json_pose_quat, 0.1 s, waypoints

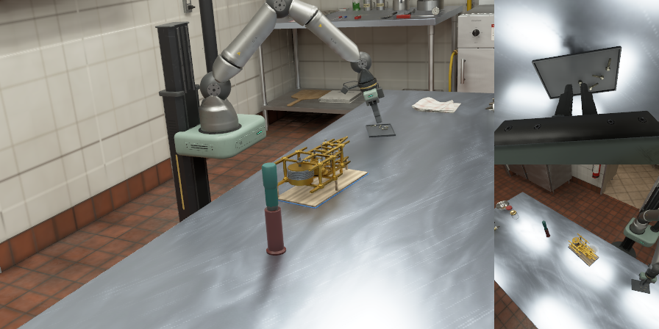R 568 275 810, 24 10 -97, -37 93 1, 12. Base. Camera 1361 -1894 1443, -51 80 -32, 85 51 -9
{"arm": {"position": [0.568, 0.275, 0.810], "rotation": [0.126, -0.185, 0.974, 0.029], "gripper": 0.012}, "base": [0.000, 0.000, 0.000]}

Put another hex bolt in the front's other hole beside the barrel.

{"arm": {"position": [0.569, 0.281, 0.809], "rotation": [0.136, -0.199, 0.970, 0.029]}, "base": [0.000, 0.000, -0.001]}
